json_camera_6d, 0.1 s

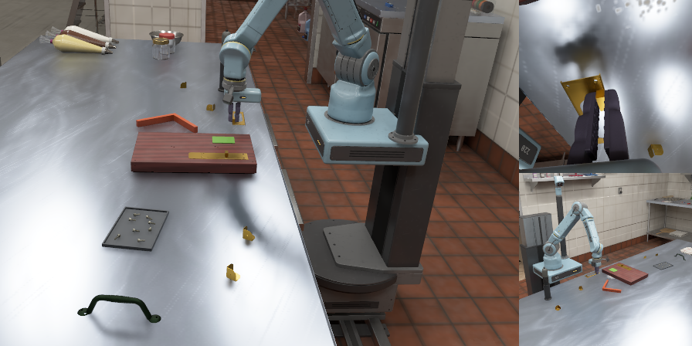R -79 -164 1588, -8 90 44, -99 -3 -10, 7. Base. Camera 586, 7 -90 -43
{"arm": {"position": [-0.079, -0.164, 1.588], "rotation": [0.077, 0.442, -0.894, -0.994, -0.035, -0.103], "gripper": 0.007}, "base": [0.000, 0.000, 0.000]}

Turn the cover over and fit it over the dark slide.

{"arm": {"position": [-0.083, -0.169, 1.566], "rotation": [-0.071, 0.433, -0.899, -0.995, -0.098, 0.031], "gripper": 0.004}, "base": [0.000, 0.000, 0.000]}
